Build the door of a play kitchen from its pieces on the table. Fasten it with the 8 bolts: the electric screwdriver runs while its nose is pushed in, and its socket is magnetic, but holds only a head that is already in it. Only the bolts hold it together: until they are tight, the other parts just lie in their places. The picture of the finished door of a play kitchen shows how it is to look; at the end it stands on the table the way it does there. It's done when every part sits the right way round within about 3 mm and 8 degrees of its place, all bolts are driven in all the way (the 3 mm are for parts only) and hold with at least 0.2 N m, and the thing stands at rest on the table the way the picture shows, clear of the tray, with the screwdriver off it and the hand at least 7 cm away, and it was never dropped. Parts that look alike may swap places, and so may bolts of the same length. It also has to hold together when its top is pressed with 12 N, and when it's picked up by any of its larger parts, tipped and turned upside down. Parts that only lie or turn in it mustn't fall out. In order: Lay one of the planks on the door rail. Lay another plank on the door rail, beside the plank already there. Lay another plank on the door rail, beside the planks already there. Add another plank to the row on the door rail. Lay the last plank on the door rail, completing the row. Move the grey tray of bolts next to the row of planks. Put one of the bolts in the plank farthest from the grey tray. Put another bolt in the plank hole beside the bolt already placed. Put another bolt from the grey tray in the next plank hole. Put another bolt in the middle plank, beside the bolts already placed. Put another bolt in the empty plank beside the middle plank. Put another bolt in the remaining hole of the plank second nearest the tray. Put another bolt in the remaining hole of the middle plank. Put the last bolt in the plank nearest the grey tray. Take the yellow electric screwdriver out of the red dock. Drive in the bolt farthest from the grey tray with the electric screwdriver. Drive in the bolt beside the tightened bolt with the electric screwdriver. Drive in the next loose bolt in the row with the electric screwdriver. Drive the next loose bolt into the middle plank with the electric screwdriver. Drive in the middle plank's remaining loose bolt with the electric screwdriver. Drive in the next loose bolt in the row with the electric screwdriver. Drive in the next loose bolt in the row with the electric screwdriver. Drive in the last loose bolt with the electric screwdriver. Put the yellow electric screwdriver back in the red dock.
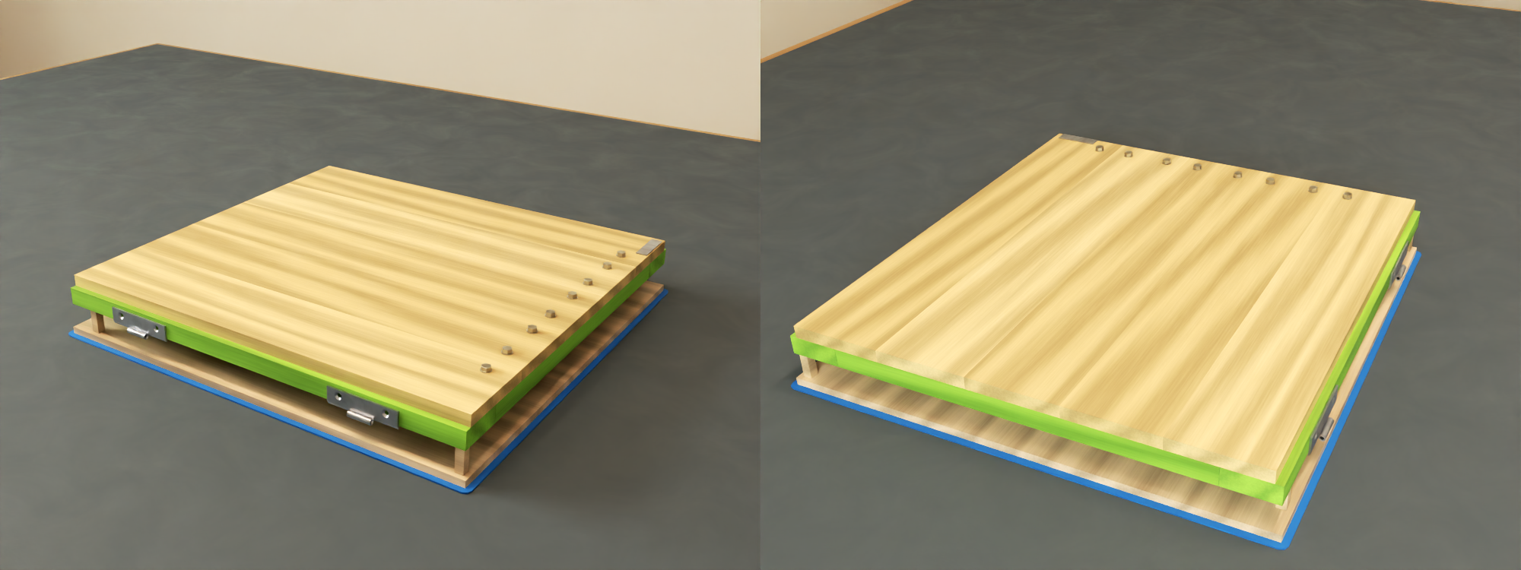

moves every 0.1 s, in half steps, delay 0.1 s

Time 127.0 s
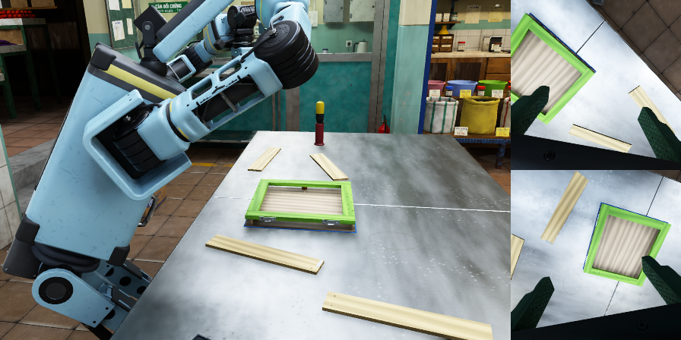C519 R513531519500600500467500594107e515512451 L491549591500600499467501594110e446529643

R513522458500508500500e499512453
R518532441500510500496
R520540427500512500500
R523546420500514500497
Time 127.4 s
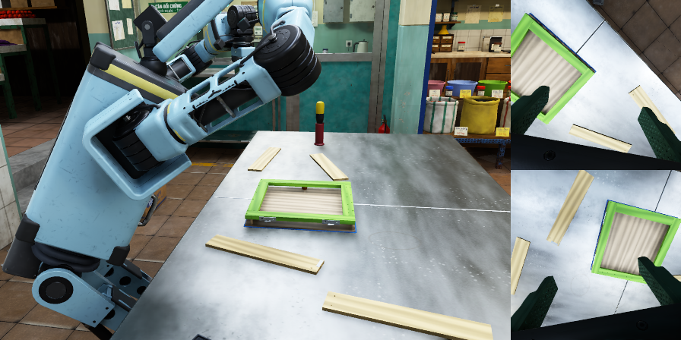C519 R516536510500600500472500596100e515515441 L491549591500600499467501594110e446529643

R525548416500514500500e478526411
R523546415500514500497e467520410
R523544415500514500500
R526548415498514501497
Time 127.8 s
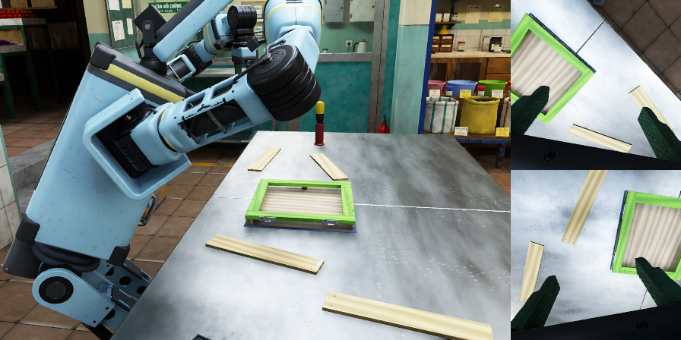C519 R521546492500600501483499598094e511522422 L491549591500600499467501594110e446529643

R526548415498516501500
R525546416500516500496e461540432
R523544418500514500500
R525544416500514500497
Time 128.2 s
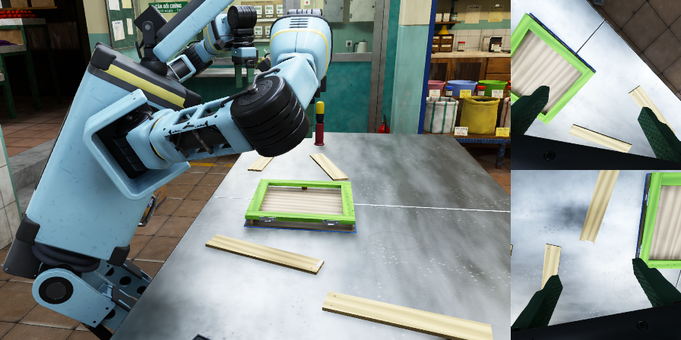C519 R527556474500600501494499600087e505532406 L491549591500600499467501594110e446529643

R526546415499514498500
R523546415499514498497
R522546416500514500500
R523546418500514500500
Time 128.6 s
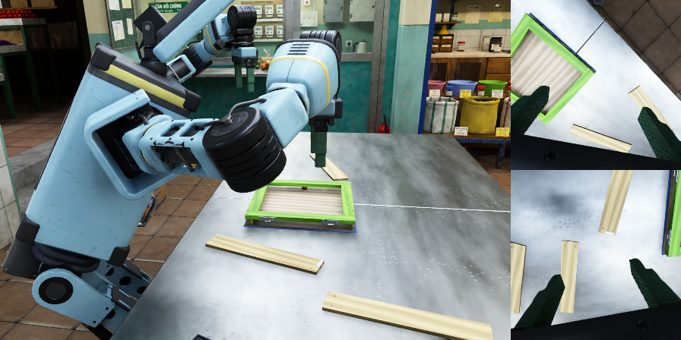C519 R532567455500600501505499600081e495541394 L491549591500600499467501594110e446529643

R526546418498514501500
R525546416498516501500
R525546416499516498500
R523546415499514498503
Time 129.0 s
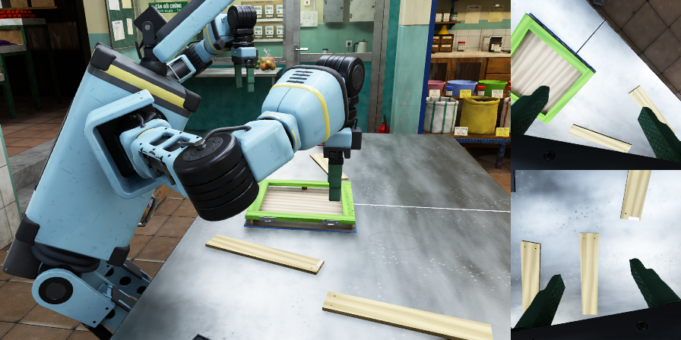C519 R538577437499600500516500599081e485548386 L491549591500600499467501594110e446529643

R525546416500514500500
R525548416500514500496
R525548416499514498500
R525546416499514498500
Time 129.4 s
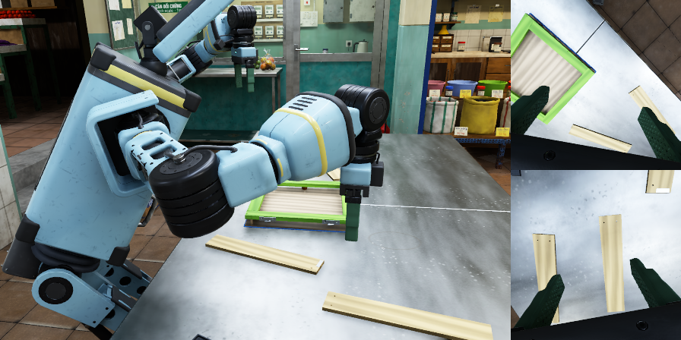C519 R543587418500600501527500596080e478551382 L491549591500600499467501594110e446529643

R525546416499514498500
R526548415500516500500
R526548415500516500500
R525546416499514498500
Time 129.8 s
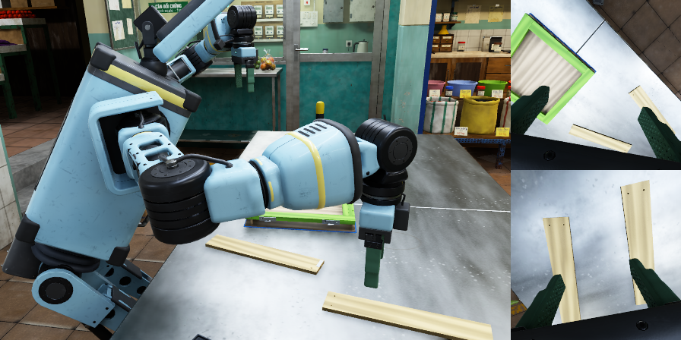C519 R549598399500600500537500593080e475553381 L491549591500600499467501594110e446529643

R525544416499514498500
R524542419499514498500
R523540430499512498500
R518534444499510498500
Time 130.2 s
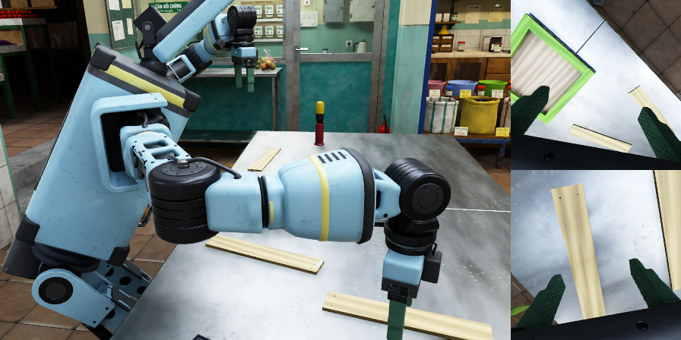C519 R554608381500600500547500588080e477553382 L491549591500600499467501594110e446529643

R512522463500506500500
R508512477500504500500
R506504491
hold
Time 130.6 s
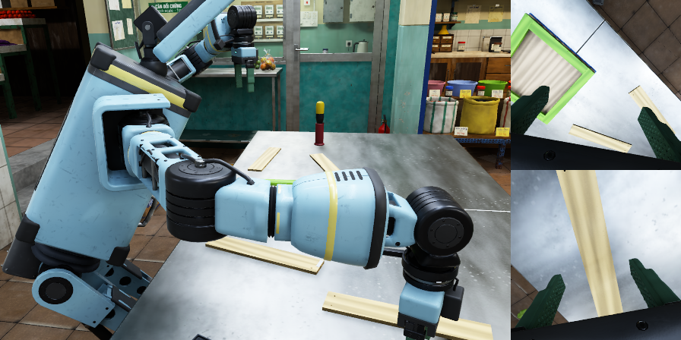C519 R557613371500600500552500585080e481554384 L491549591500600499467501594110e446529643

hold
hold
R500500500
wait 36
R500500500500500500496
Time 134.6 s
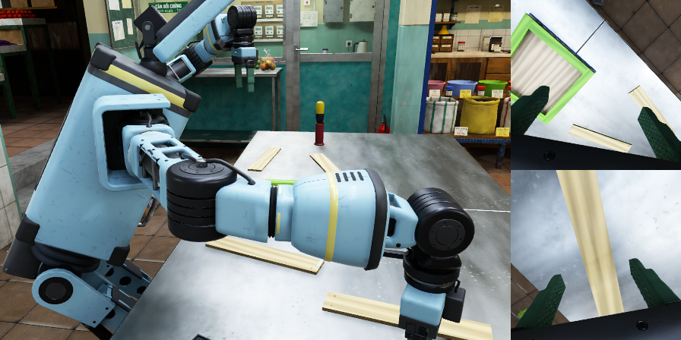C519 R557613371500600500552500585080e481554384 L491549591500600499467501594110e446529643

R500506500
R500516500500500500495
R500530500
R500546500500500500497
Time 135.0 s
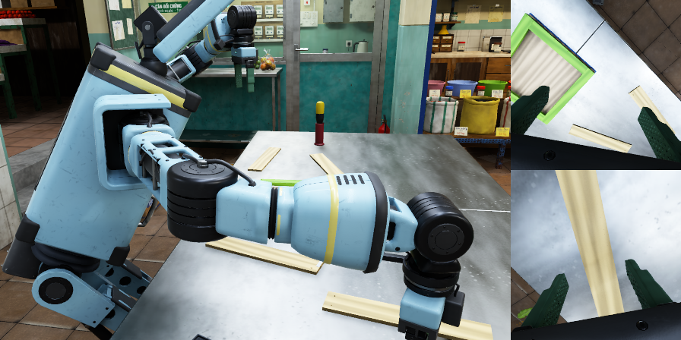C519 R557616371500600500552500585071e481554384 L491549591500600499467501594110e446529643

R502558499
R502566499
R502562499
R500550500
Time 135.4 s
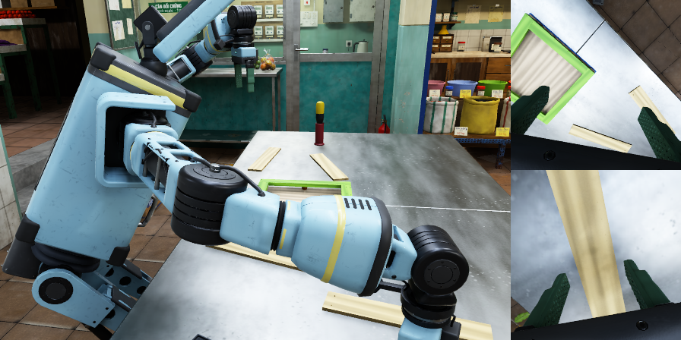C519 R557629371500600500552500585068e483556385 L491549591500600499467501594110e446529643

R501534502
R500522500
R500512500
R500508500
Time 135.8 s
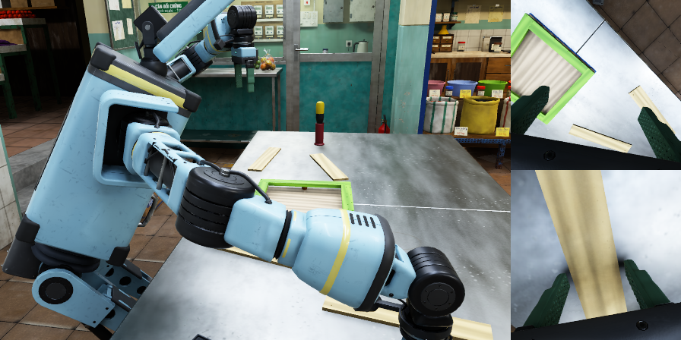C519 R557636371500600500552500585068e485558386 L491549591500600499467501594110e446529643

hold
R500502500
hold
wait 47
R500500500500500500460
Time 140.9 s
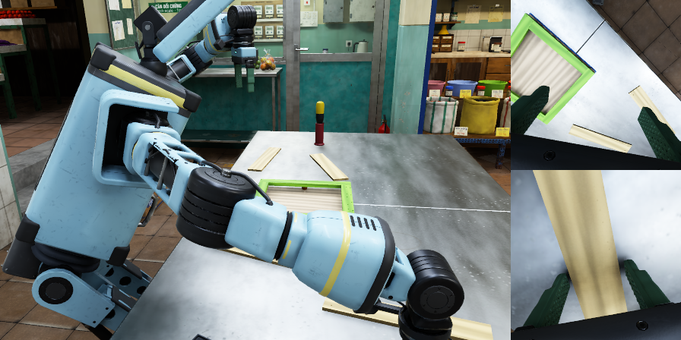C519 R557636371500600500552500585068e486558386 L491549591500600499467501594110e446529643

R500500500500500500460
R500500500500500500460
R500500500500500500490
R500498500500500500490
R500494500500500500490
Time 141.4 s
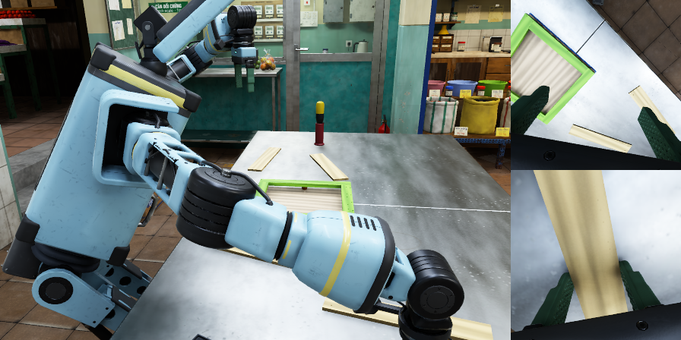C519 R557636371500600500552500585056e486558386 L491549591500600499467501594110e446529643

R500486500
R500474500
R498462504500502500500
R497452512500506500500
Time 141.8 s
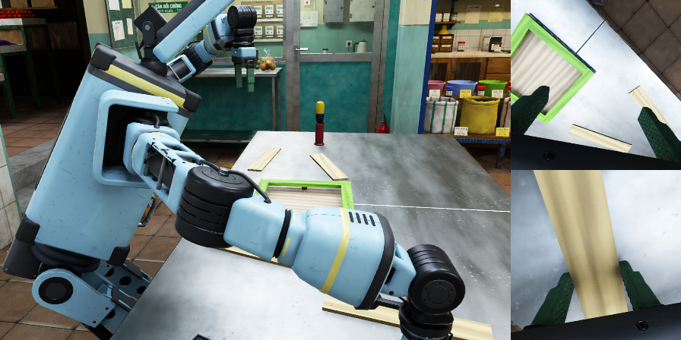C519 R557633371500600500552500585056e485558386 L491549591500600499467501594110e446529643

R496448528500514500500
R493452548500522500500
R492460569500530500500
R488468584501538502500
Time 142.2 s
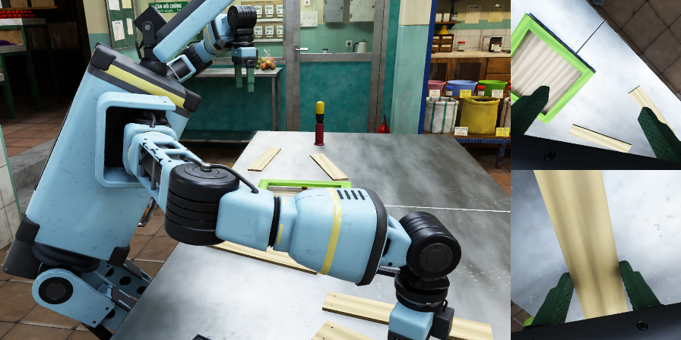C519 R556623377501600500561500579056e480555383 L491549591500600499467501594110e446529643

R487472595501544502500
R486476598500546500500
R486480598500546500500
R485480599501546502500
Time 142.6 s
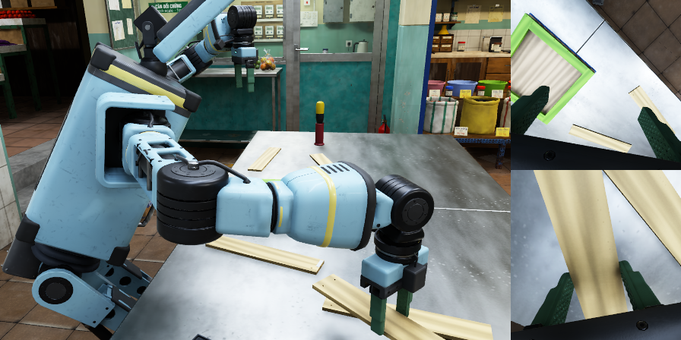C519 R554616397501600499583500556056e478554382 L491549591500600499467501594110e446529643

R486482598503546500500
R486484598503546500500
R486486598501548502500
R486488598500548500500e534496519
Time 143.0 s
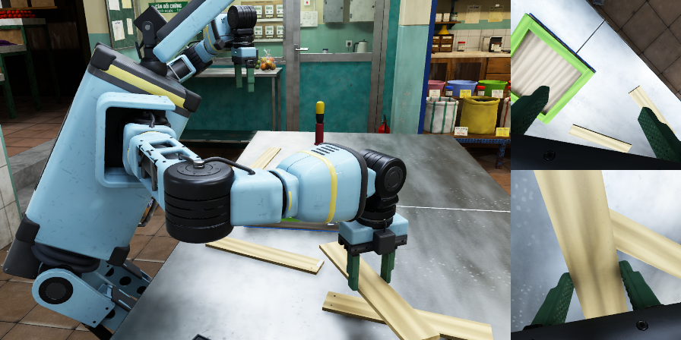C519 R550612418500600500597500525056e481554384 L491549591500600499467501594110e446529643

R488490600500546500500
R488492600500546500500
R486496598501546502500e546498531
R485494599503548500500 Le502504499
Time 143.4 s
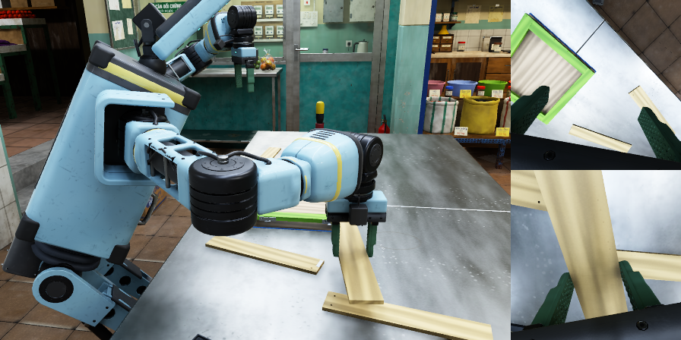C519 R547610440500600499599500489056e490554389 L491549591500600499467501594110e446528643

R485494599500548500500e550498540
R484498598500546500500 Le502504499
R488496600502546499500e553494550
R484504598501548502500
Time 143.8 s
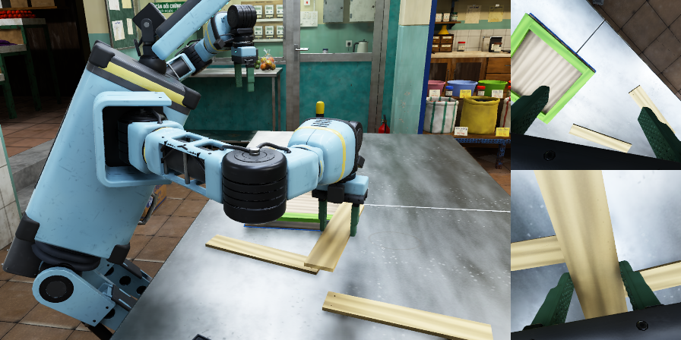C519 R544609462500600500589500455056e501555398 L491548591500600499467501594110e446528643

R488500600500548500500
R485508596500546500500
R486506598500546500500e549500571
R486508598500548500500
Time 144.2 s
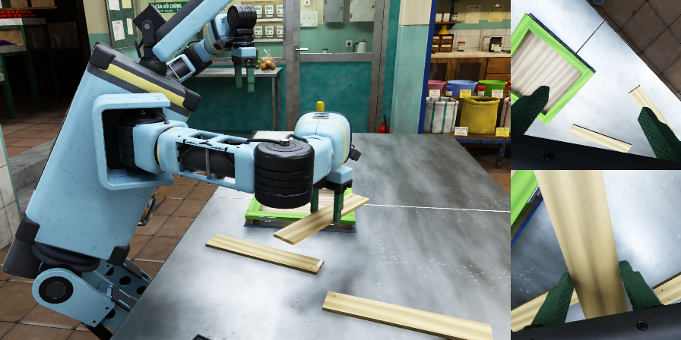C519 R540610484500600500568500426056e512555412 L491549591500600499467501594110e446529643

R486510598500548500500
R485512599502546499500
R485514599502546499500
R485516599500546500500e526506591
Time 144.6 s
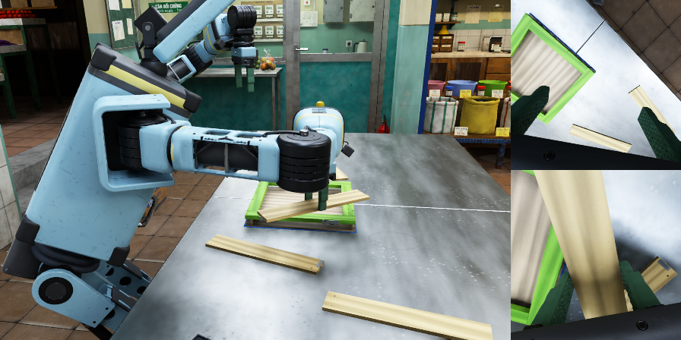C519 R537613505499600500537500407056e522556430 L491549591500600499467501594110e446529643

R486518598500546500500
R488522597502544499500
R488526584502540499500
R490528570500534500500
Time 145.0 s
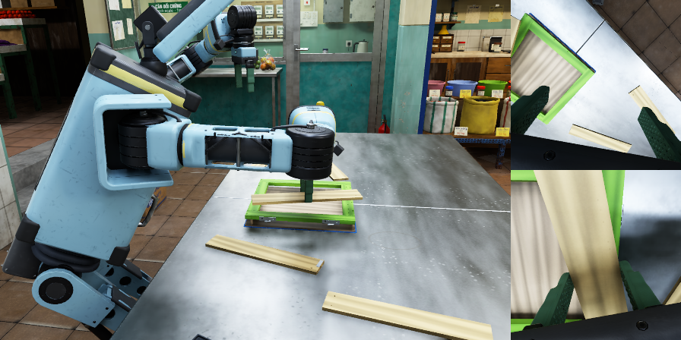C519 R534617527499600500503500400056e526559450 L491549591500600499467501594110e446529643

R493530550500524500500
R494530529502514499500
R497524512
R500516503500502500500
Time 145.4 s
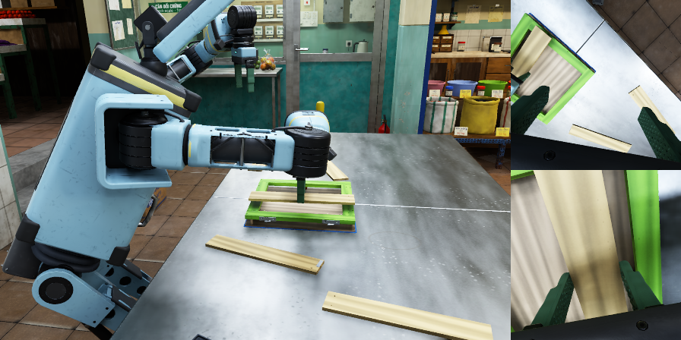C519 R532623539500600500484500401056e526563462 L491549591500600499467501594110e446529643

R501508502
hold
hold
hold
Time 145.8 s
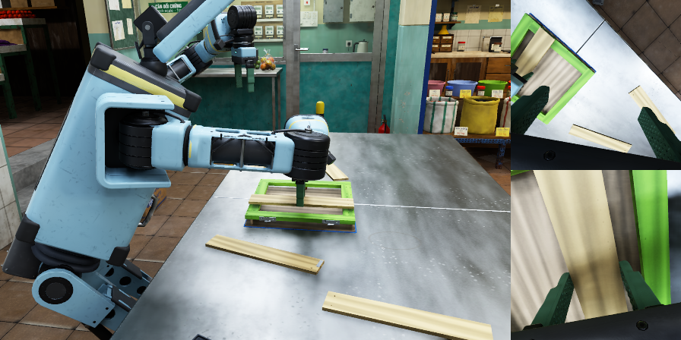C519 R532626539499600500483500401056e526564462 L491549591500600499467501594110e446529643

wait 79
R500502500
R500504500
R502504499
R502504499
R499504498
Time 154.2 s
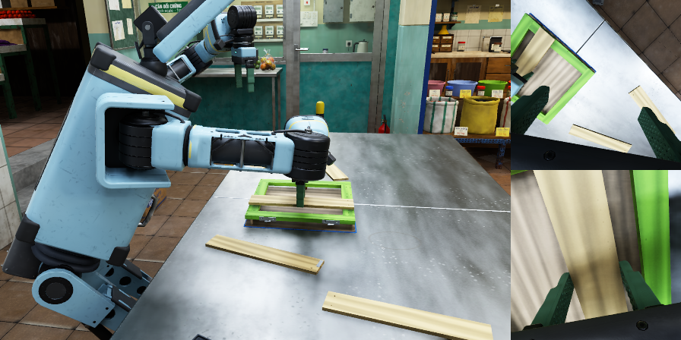C519 R532626539499600500483500401056e526564462 L491549591500600499467501594110e446529643

R499504498
R500504500
hold
hold
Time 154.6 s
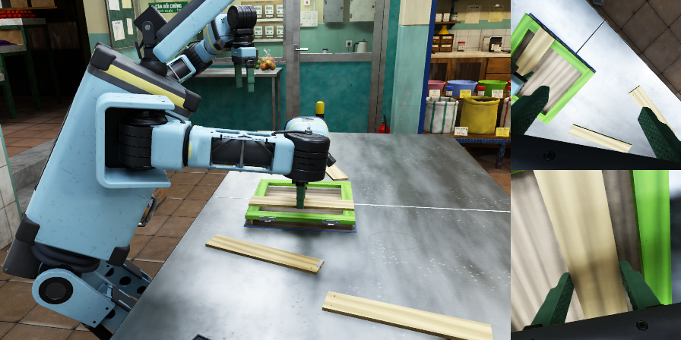C519 R532627539500600500483500401056e526565462 L491549591500600499467501594110e446529643

hold
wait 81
R500500500500500500514
R500500500500500500509
hold
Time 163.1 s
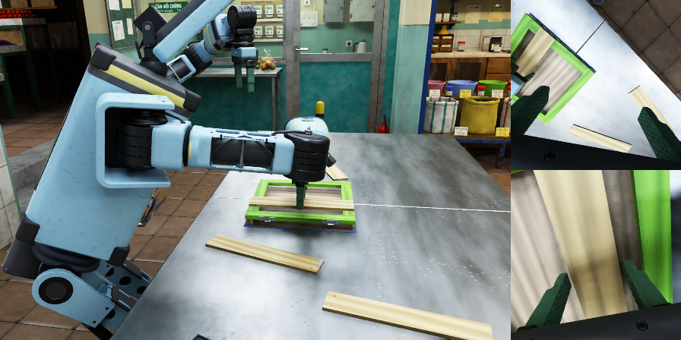C519 R532627539500600500483500401069e526565462 L491549591500600499467501594110e446529643

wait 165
R500498500
R500492500500500500504
R500480500
R502468496500496500500
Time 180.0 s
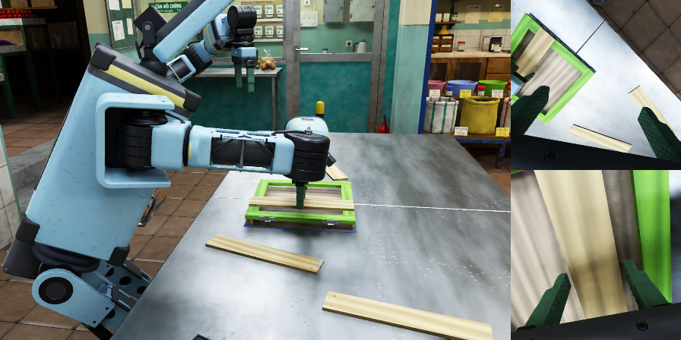C519 R532627539500600500483500401069e526565462 L491549591500600499467501594110e446529643

R505464484500488500500
R510464467500476500500
R518472444500462500500
R523482425500448500503e497480430
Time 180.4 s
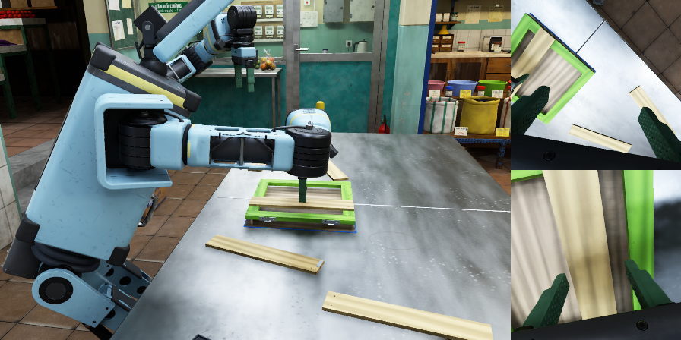C519 R533619535500600500493500400069e526561458 L491549591500600499467501594110e446529643

R527490412500438500500
R527494407500434500505
R529496406500432500500
R532496406500432500500
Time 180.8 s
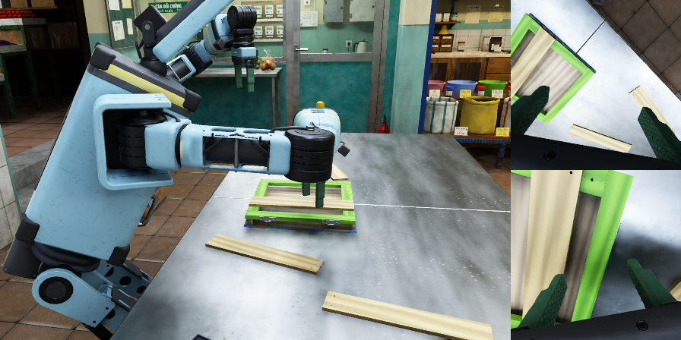C519 R539617517500600501536501407075e525558441 L491549591500600499467501594110e446529643

R532496406500432500500
R530498404500432500504
R529498403500432500500
R528496404500430500500e465488434
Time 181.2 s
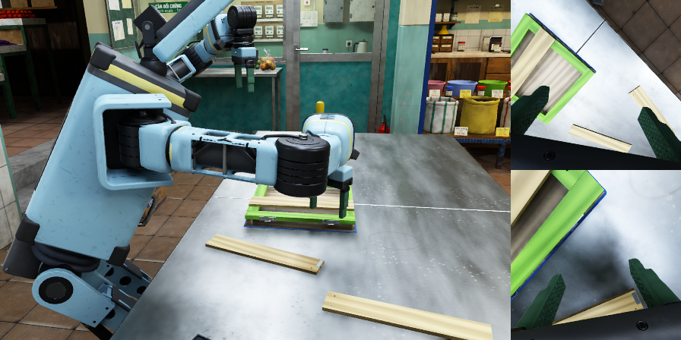C519 R546616496500600501578501437079e519557424 L491549591500600499467501594110e446529643

R529496406500430500500
R530496407499432498500
R529496406499432498500
R529496403500432500500
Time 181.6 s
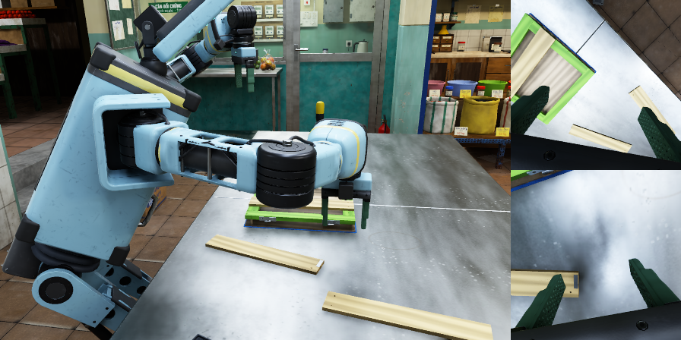C519 R552615475500600501599500484079e511556410 L491549591500600499467501594110e446529643

R529498403498432501500
R530498404498432501500
R532498406500432500500
R529496406500432500500
